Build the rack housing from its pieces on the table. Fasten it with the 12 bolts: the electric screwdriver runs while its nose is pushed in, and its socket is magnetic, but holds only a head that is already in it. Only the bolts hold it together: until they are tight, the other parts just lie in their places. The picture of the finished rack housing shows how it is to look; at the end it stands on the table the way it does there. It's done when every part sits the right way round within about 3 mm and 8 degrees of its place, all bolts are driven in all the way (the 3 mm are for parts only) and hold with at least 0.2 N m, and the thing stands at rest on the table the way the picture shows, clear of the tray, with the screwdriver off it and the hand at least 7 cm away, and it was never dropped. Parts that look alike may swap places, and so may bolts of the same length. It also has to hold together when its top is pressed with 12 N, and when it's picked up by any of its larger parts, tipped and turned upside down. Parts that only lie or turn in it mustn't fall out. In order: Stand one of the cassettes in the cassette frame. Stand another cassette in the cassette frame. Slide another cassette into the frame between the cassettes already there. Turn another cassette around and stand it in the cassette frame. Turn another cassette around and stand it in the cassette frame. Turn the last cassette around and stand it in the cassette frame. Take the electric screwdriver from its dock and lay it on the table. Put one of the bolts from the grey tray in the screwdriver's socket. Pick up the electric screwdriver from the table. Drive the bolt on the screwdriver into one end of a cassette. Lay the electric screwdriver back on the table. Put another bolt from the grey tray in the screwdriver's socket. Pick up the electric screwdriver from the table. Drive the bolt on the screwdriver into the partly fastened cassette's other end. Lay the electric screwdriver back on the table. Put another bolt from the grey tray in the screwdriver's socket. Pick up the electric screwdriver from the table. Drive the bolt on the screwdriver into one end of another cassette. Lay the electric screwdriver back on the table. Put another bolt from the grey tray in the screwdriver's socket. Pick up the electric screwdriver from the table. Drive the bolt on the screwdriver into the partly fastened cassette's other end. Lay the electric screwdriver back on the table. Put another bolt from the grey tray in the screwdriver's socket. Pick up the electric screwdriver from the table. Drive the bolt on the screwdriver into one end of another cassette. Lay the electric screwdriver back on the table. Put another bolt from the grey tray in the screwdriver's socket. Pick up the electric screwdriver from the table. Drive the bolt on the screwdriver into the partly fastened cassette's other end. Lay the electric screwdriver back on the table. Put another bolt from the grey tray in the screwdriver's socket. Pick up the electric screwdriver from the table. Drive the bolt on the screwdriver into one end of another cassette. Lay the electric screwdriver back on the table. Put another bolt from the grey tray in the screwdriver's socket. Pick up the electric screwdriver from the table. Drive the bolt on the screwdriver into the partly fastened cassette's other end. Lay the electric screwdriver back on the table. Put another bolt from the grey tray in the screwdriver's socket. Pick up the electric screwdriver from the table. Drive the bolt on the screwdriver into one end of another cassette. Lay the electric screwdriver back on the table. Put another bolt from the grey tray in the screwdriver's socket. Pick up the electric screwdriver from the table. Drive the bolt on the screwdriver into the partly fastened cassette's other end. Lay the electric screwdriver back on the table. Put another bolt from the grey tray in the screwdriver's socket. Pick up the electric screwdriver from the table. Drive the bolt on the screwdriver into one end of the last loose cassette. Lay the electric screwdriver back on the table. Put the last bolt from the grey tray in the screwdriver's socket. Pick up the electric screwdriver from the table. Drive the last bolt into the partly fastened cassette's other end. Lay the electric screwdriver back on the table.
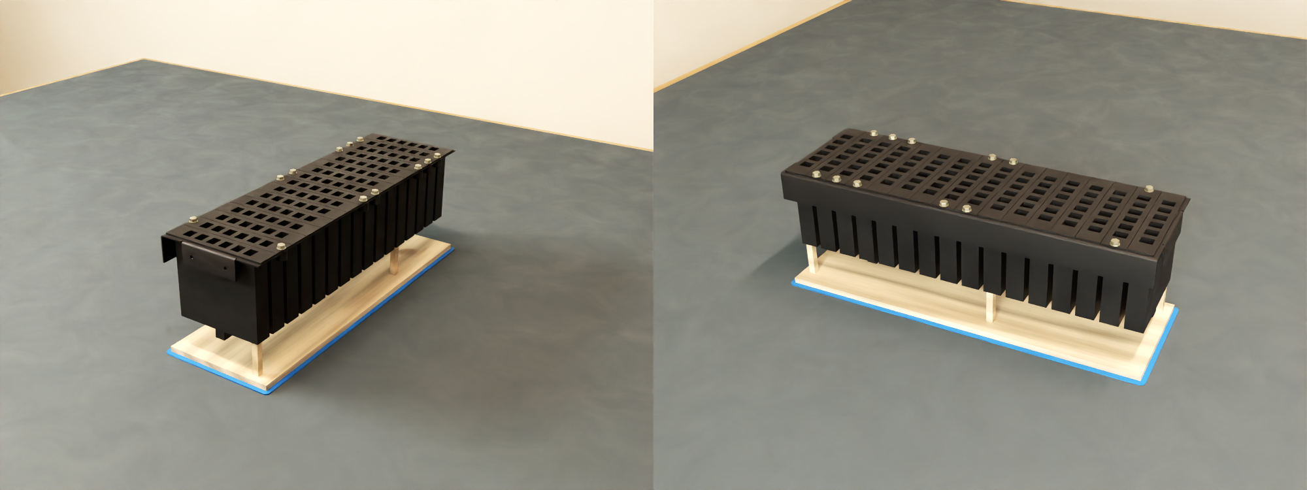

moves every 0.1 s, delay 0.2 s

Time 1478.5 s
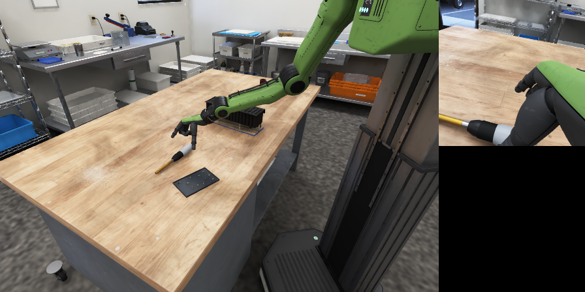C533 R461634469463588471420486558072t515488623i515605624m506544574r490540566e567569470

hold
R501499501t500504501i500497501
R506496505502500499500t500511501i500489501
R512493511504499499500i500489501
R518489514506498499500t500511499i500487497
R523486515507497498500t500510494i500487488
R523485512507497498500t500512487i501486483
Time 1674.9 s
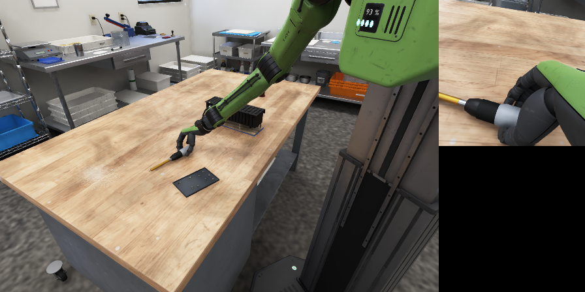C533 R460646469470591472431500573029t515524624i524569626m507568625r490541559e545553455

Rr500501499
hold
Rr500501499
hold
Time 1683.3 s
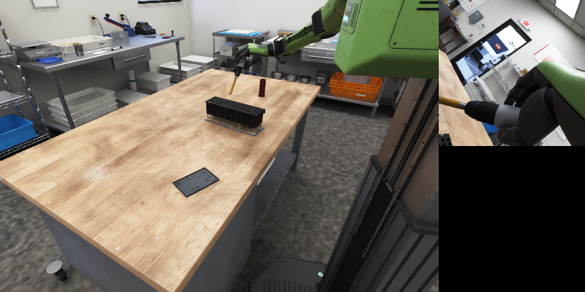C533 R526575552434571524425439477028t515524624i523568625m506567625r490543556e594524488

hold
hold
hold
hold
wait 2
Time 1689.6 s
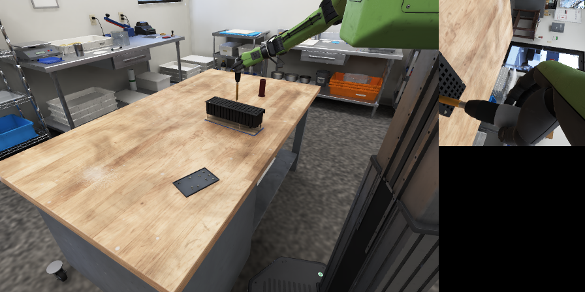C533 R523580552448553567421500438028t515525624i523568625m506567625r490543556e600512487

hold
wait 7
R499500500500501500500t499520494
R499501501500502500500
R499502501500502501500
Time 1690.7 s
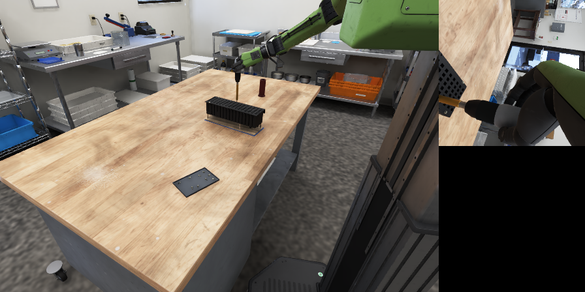C533 R523580552447553567422500438028t515525624i523568625m506567625r490543556e600512487

R499502500500502500500
hold
R500500499500501500500
hold
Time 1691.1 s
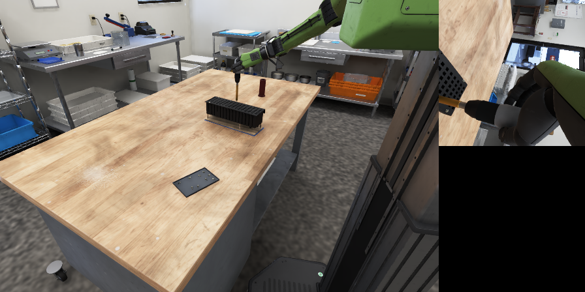C533 R522581553449553568420500440028t514525624i523568625m506567625r490543556e599514486

hold
Rt501520495
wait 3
R501498500501499500500
R501496499501498500500
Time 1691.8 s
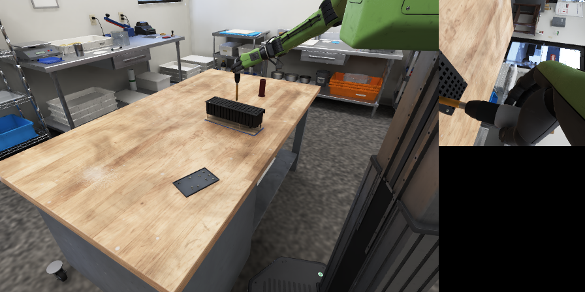C533 R522581553450553568419500441028t514525624i523568625m506567625r490543556e599514486

R500495499500498500500
hold
hold
hold
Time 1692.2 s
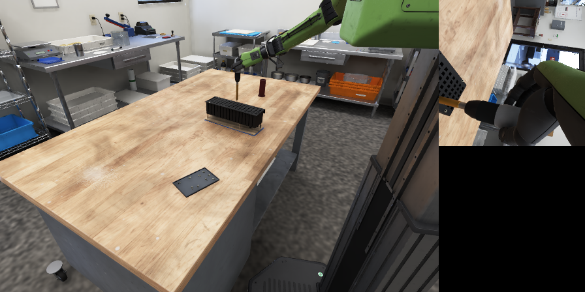C533 R522580552448553568421500439028t514525624i523568625m506567625r490543556e600513486

hold
hold
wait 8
R499500499
R499502499500500500500
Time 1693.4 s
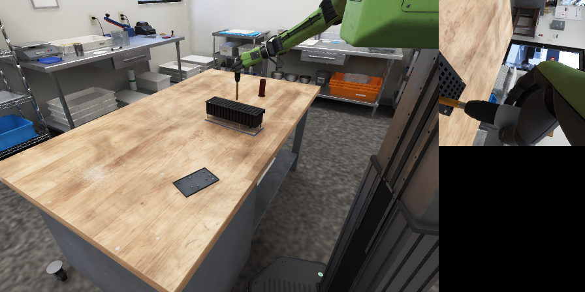C533 R522580552448553568421500439028t514525624i523568625m506567625r490543556e599513486

R499503499500502500500
R499503499t502520494
hold
hold
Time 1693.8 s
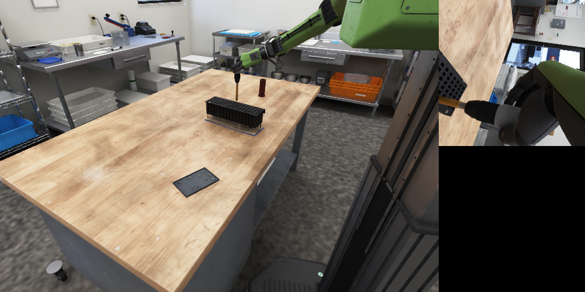C533 R522581552449553568420500440028t514525624i523568625m506567625r490543556e599513486

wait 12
R500500499t502528491i499485496m500487495
R501500499500499501500t503534487i498482495m500484494
R502500499500499502500t503535486i498481494m499483493
hold
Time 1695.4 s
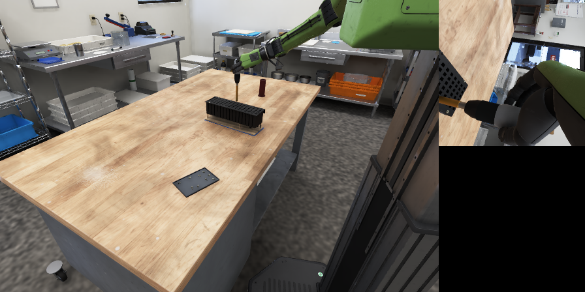C533 R522582552449552568420500440028t515525624i524568625m507567625r490543556e600514486

R500500499
R500501499500501500500
R500502499
R500502499500501500500t504535486
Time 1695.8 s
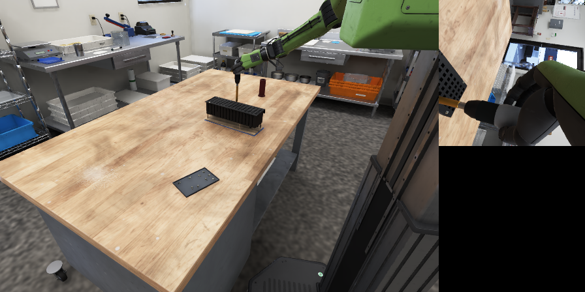C533 R522582552448552568420499440027t515525624i524568626m506567625r490543556e599515486

R500503500500501500500
R501504500500501500500
R501504500
R501504500500501499500
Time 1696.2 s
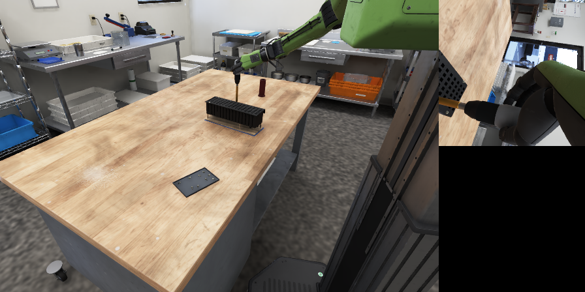C533 R522583552449551569419499441027t514525624i524567625m506567625r490543556e599516485

Rt505535486
R501503500
hold
R501503500499501500500
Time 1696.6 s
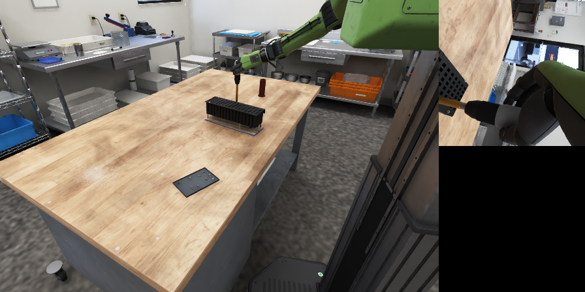C533 R522583552449551569419499442027t514525624i524567625m506567625r490543556e599516485

hold
R501504500
Rt506535486
hold
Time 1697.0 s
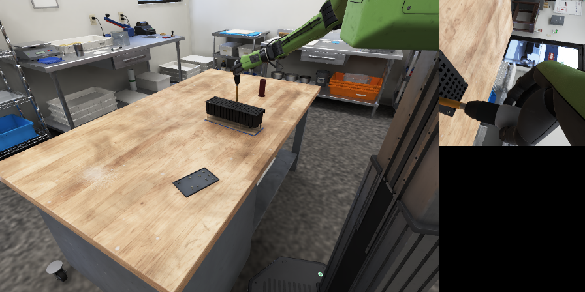C533 R522583552450551569419499442027t514525624i524567625m506567625r490543556e599516485

hold
R500504500500501500500
hold
R501504500
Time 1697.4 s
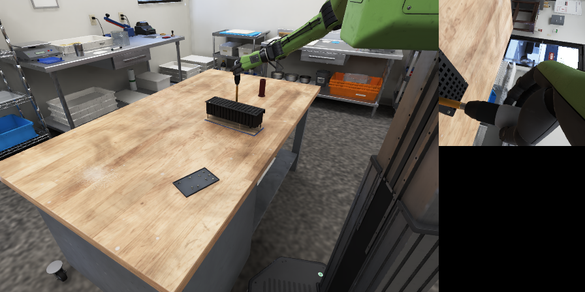C533 R522583552450551570418499442027t514525624i524567625m506567625r490543556e599516485

R502504500
Rt507535486
R502504501499501499500
hold
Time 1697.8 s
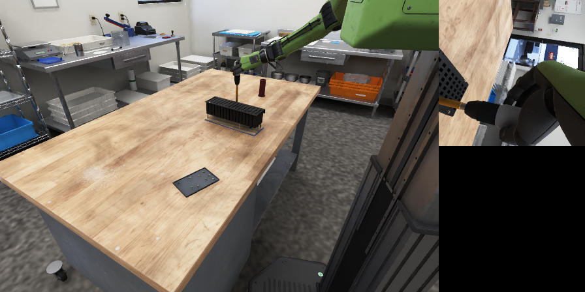C533 R522584551450551570418499442027t513525624i524567625m506567625r490543556e599517485

R501504500i497481494
R501504500500501500500
R501504500
R501504500
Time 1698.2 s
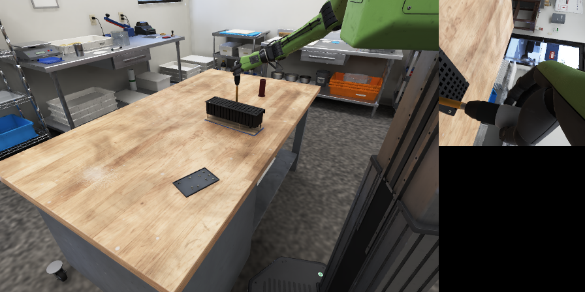C533 R522584552451551570418499443027t514525624i524567625m506567625r490543556e599517485

R501504500499501500500
R502505501
hold
hold
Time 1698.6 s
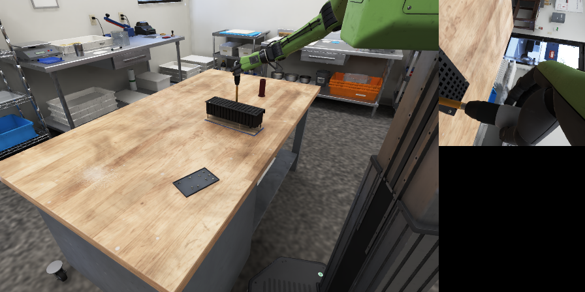C533 R522584552451551571418499443027t513525624i523567625m506567625r490543556e599517484

hold
Rt508535486
hold
hold
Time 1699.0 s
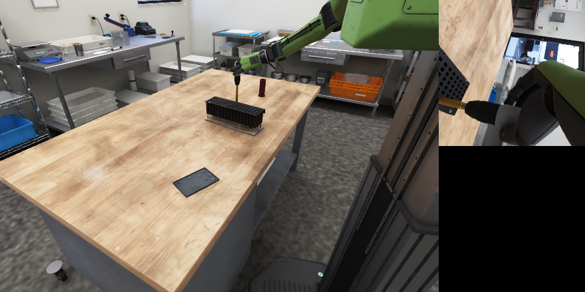C533 R522584552451551571417499444027t514525624i523568625m505567625r490543556e599518484

hold
hold
Rt511538485i498484495m500485494
Rt511538485m500487495
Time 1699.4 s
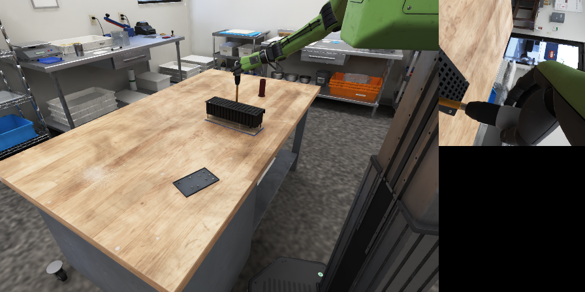C533 R522584552450551570418499443027t511523624i523565625m506565624r490543555e599518484

hold
hold
hold
hold
Rt510538485
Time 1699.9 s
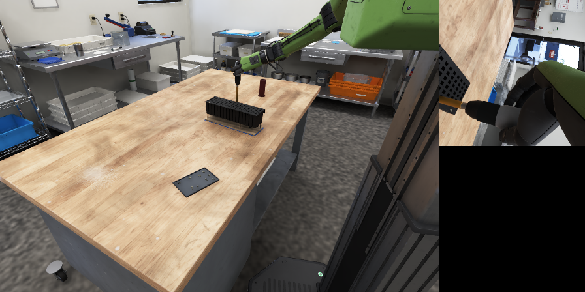C533 R522584552451551571417499444027t512523624i523566625m506565624r490543556e599518484

R501502499
R501500499499499500500t511538485
R501498499499498500500
R501497500
R501497500499499500500i498483495
R501497499499498500500t509538484
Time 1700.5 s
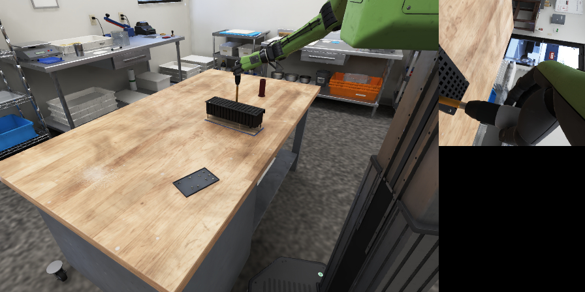C533 R522584552450551570418499442027t514524624i523566625m506565624r490543556e599517485

R501496498499498500500
R500494498499498500500t508537485i497482494
R500493498499498500500t507537485
R499491498499498501500m499486494
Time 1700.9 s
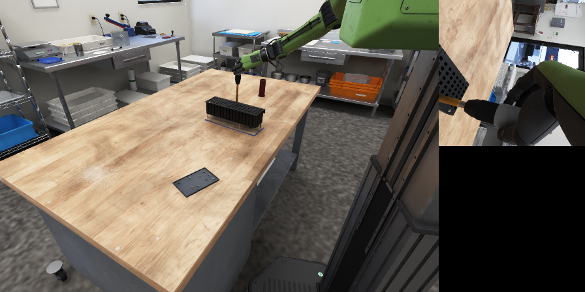C533 R523583552449551569420500440027t516524624i524567626m506565625r490543556e600516485

R500491498499497501500t504536485i498479493
R501491500500497500500t501534486
R502492501500496500500t500534486
R501491501500496500500t499535486
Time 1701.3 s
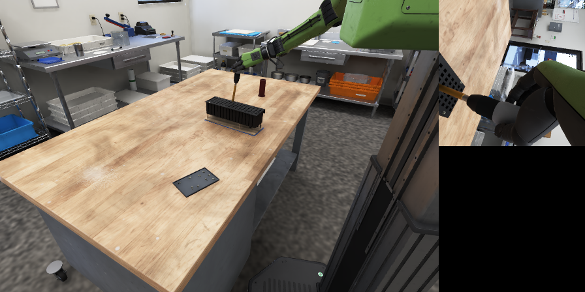C533 R522580552446551566422499437026t521526624i523569626m506565625r490543556e599514486

R501493500
hold
Rt500535486
Rt499535486
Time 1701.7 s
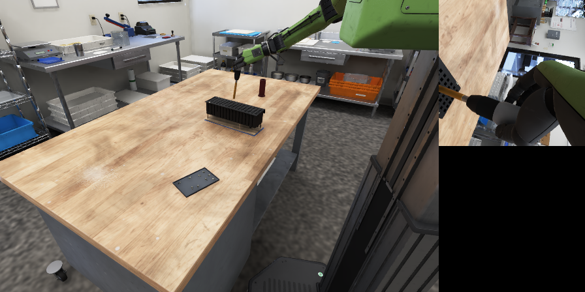C533 R523577552443552564425499434026t519526624i524569626m505565625r490543556e599511487

hold
hold
Rt499535486
hold
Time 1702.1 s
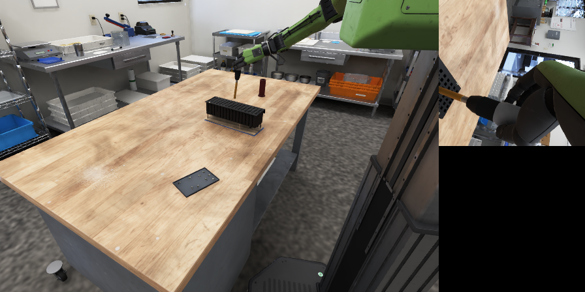C533 R523577552443552564425499434026t518525624i524569626m505565625r490543556e599511487

Rm500487495
R500499499
Rt500535486
Rm500486494
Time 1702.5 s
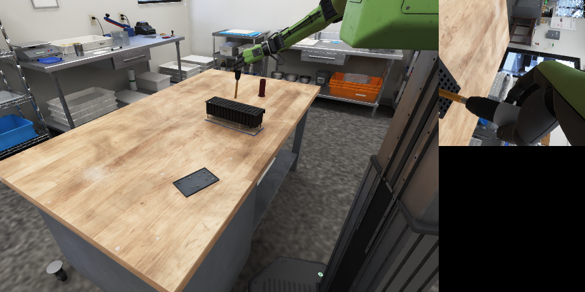C533 R523577552443552564425499434026t517525624i524568626m505565625r490543556e599511487

hold
Rt500535486i497480493
hold
hold
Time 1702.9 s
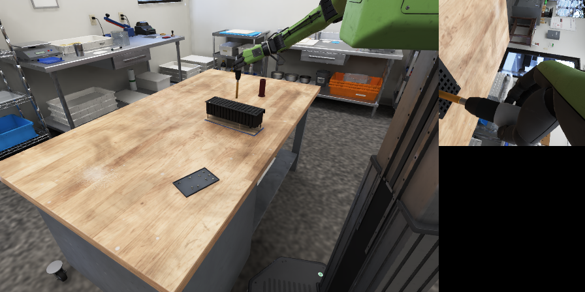C533 R523577552443552564425499434027t516525624i524568626m506565625r490543556e599511487

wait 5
Ri498481494
Rt500535486
hold
hold
hold
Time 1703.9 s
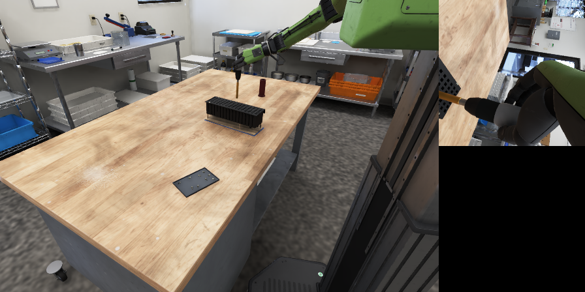C533 R523577552443552564425499434027t516525624i524568625m506565625r490543556e599511487

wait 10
Rt500535486
hold
hold
hold
hold
R500496500499499500500t499531488i498483495m500488495
R500489500497498499500t499528490i498485496m500489496
R502487501493499501500t498526491i498486496m500491496
R504490501487503504500t499525492i498487497
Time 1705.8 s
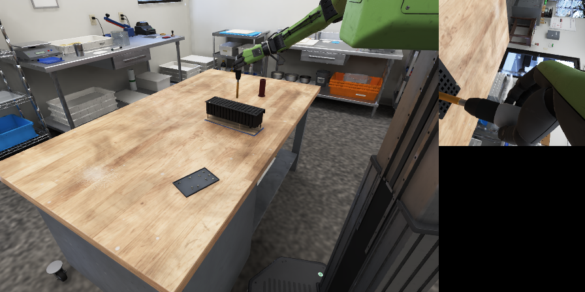C533 R523577552442552563425498433027t515525624i524568625m506565625r490543556e599511488

R506494500482506505500t499524493i498488497m500492497
R507494500480506506500t499523493
R507494500480506506500i499489497m499493497
R507494499481506506500t500523493
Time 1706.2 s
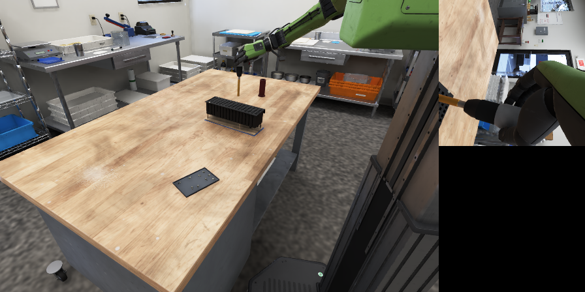C533 R524573552442560555424484437027t514524624i524567626m507566625r490543556e598509488

R507495498482505506500i499490497
R506495498484505505500
R504496498487504503500
R502497498491502502500t501522494
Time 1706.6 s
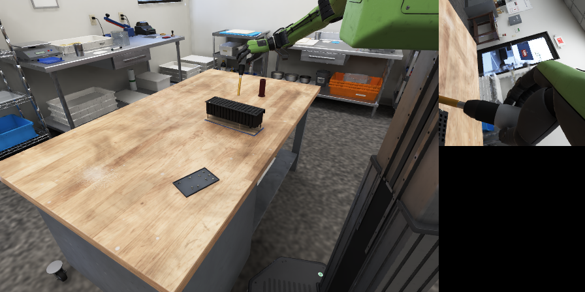C533 R527571552440569541422460452027t514524624i524567626m506566625r490543556e597511488

R501497498495501502500
R501498499
hold
hold
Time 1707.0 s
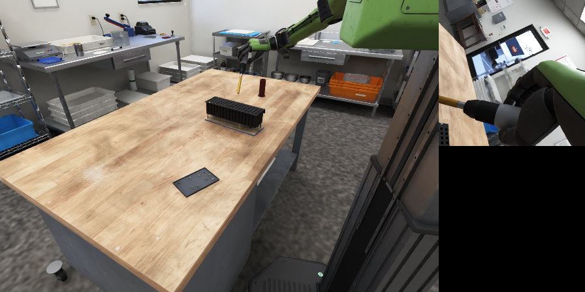C533 R529570551439572533422451462028t513524624i524567625m506566625r490543556e596512488

hold
B500500502
R496499497t502522494 B500500509
R487498493500498500500 B500500522
R475496486500497500500 B500500536
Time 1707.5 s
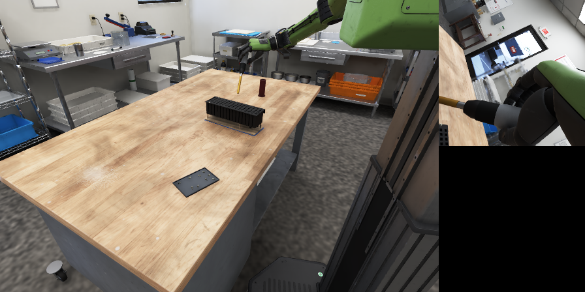C533 R528570550438572533422450462028t513523624i524566625m506565625r490543556e596512487

R468495481501496500500m500494498 B500500549
R469495478501496500500 B500500558
R474495478501497500500 B500500566
R481495480500497500500t503523494 B500500572
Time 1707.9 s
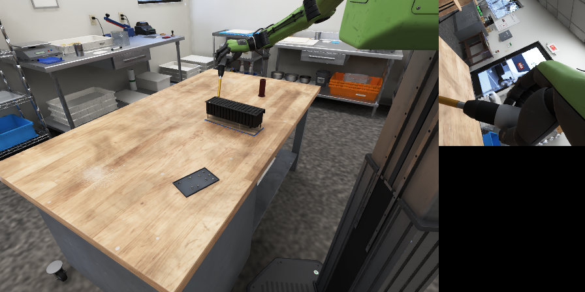C533 R497569535434571523430451449028t514523624i524566625m507566625r490543556e584511488

R487495484 B500500575
R492496489500499501500 B500500574
B500500572
R502499501500500500500 B500500567
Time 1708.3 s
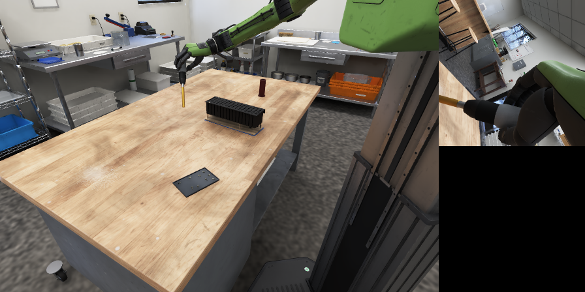C533 R456567502430571506444451433028t514524624i524567625m507566625r490543556e558510485

R505500507i498490497 B500500559
R508501515500501500500 B500500549
R511503522500502500500 B500500537
R513503528499503499500m500493497 B500500524
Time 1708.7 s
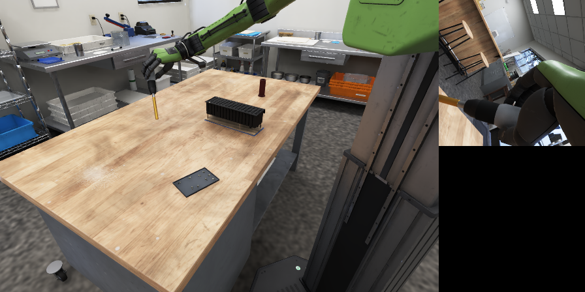C533 R433568476430571493458451423028t514524624i524567625m507566625r490543556e535510476

R515503533499504499500 B500500510
R516503534499504500500
R515502528500503500500
R511501517500502500500
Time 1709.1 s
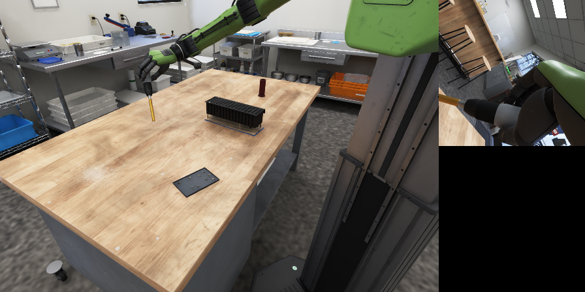C533 R432569479431572491459451423028t515524624i524567625m507566625r490543556e527511471

R505500508
Rt503522494
hold
hold
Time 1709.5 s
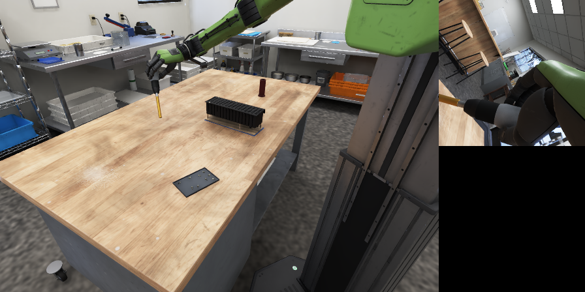C533 R436570486430571493457450425028t515524624i524567625m507566625r490543556e527513471

Rt503523493
hold
Rt502522494
hold
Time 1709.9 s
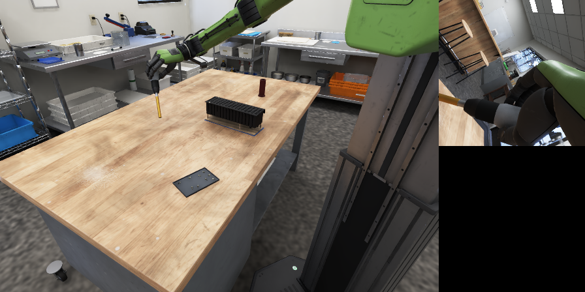C533 R436570486430571493457451425027t515524624i524567625m507566625r490543556e527512471

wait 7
R501500499
R501506499
R501514500e500516500
R500521500e500522500
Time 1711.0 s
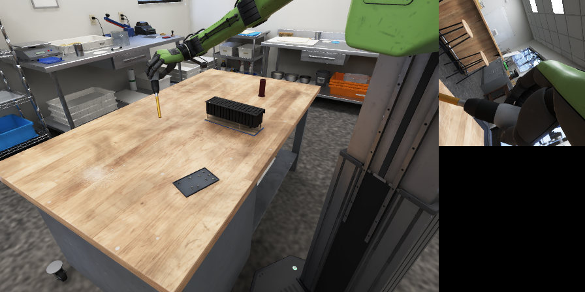C533 R436570486430572493457451425027t515524624i524568625m507566625r490543556e527513471

R499522501e499524500
R499520500e500521500
R500513500
hold
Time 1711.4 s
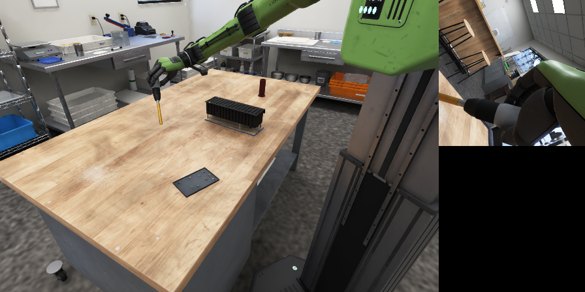C533 R436579486430572493457450425027t515524624i524568625m507566625r490543556e527521471

hold
Ri499490498
hold
Rt502522493
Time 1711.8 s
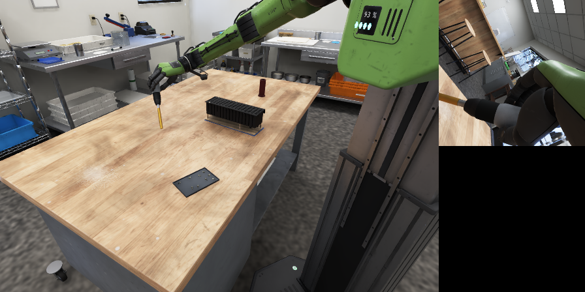C533 R436582486430571493457450425027t515524624i524568625m507566625r490543556e527525471

Ri498489497
hold
Rm499492497
R501503499499502499500
R503510498496505495500
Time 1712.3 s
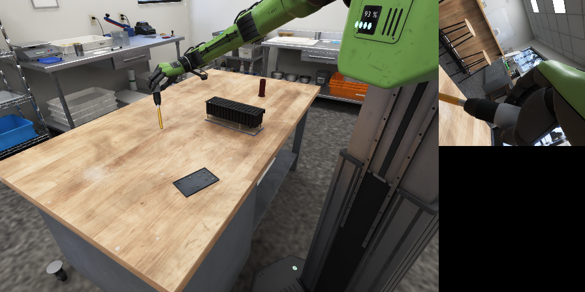C533 R436582486430572493457450425027t516525624i523568626m507566625r490543556e527525471

R504518496492508492500
R506525494489512489500
R508531493486514487500
R510532492486515487500
